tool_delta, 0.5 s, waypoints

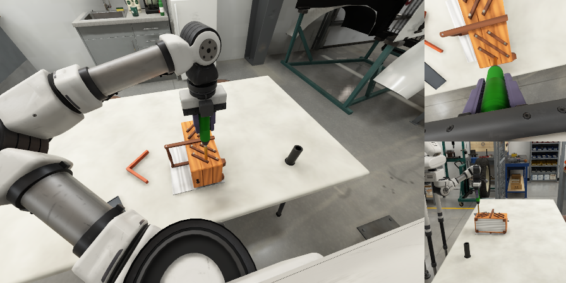R -23 336 347, 0 100 0, 97 0 26, 33. Base. Head -16 49. Camera 668, 0 76 65, 100 0 0

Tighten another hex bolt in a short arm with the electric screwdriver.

R499500503500500500490 B500500500 E500500
